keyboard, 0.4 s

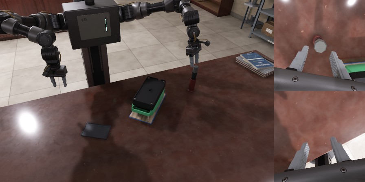R -452 741 947, 0 100 0, -100 0 -2, 50. L 370 707 1126, 18 97 -17, -65 -1 -76, 50. Base. Camera 922, 0 64 77, 100 0 0

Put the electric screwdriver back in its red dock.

L> a1 r5 w1
